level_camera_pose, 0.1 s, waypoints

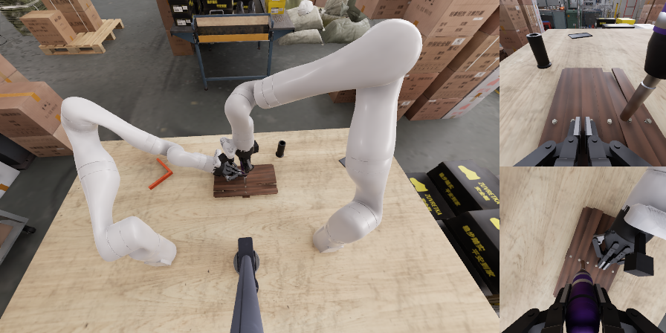R -21 624 427, 1 100 0, -41 0 91, 33. L -50 771 484, 82 56 6, 7 0 -100, 6. Camera 814, 0 83 56, 100 0 0
R495656357501600500459500591033 L487693371582556506507500400006

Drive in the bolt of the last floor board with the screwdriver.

R495656357501600500459500591023 L487694371581558506507500400008
